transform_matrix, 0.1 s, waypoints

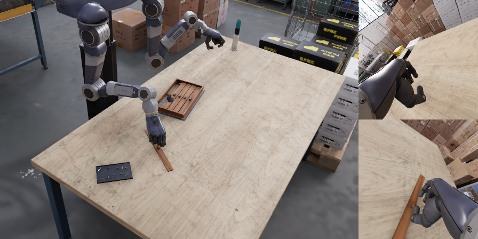R 442 -218 39, 0 -1 -100, 85 -53 0, 15, tips 17 26 106, 17 68 108, 6 44 74, -9 40 66, -21 39 60. L 346 465 222, 18 17 -97, -72 -65 -24, 13, tips 18 -27 106, 17 -67 107, 7 -43 74, -10 -40 66, -21 -39 59. Base. Camera 1098 -1188 1115, -39 68 -62, 84 54 7
right matrix: 0.529 0.848 0.001 0.442 0.848 -0.529 -0.006 -0.218 -0.004 0.004 -1.000 0.039; gripper: 0.015; thumb: 0.017 0.026 0.106; index: 0.017 0.068 0.108; middle: 0.006 0.044 0.074; ring: -0.009 0.040 0.066; little: -0.021 0.039 0.060
left matrix: 0.670 -0.720 0.179 0.346 -0.742 -0.649 0.167 0.465 -0.004 -0.245 -0.970 0.222; gripper: 0.013; thumb: 0.018 -0.027 0.106; index: 0.017 -0.067 0.107; middle: 0.007 -0.043 0.074; ring: -0.010 -0.040 0.066; little: -0.021 -0.039 0.059
base: 0.000 0.000 0.000

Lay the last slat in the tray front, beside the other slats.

right matrix: 0.529 0.848 0.001 0.440 0.848 -0.529 -0.006 -0.222 -0.004 0.004 -1.000 0.022; index: 0.018 0.068 0.107
left thumb: 0.018 -0.027 0.107; index: 0.018 -0.066 0.107; middle: 0.007 -0.043 0.075; ring: -0.010 -0.040 0.065
base: 0.001 0.001 0.000
